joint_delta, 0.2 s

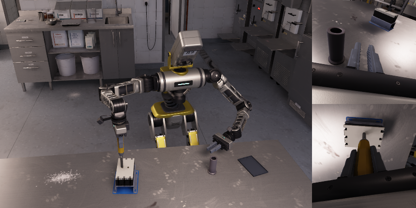R joints 106 61 -91 69 -88 105 96, 484 -452 1010, 0 -1 -100, -100 -4 0, 28. L joints 25 43 -47 102 -59 28 -76, 457 45 848, 36 -92 -14, -93 -36 0, 15. Torso joints 345. Base. Camera 1625 -581 1864, -84 23 -49, 26 97 0

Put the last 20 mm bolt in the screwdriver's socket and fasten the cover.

R494502499501501492500472 L502500498500499499502500 B500500500
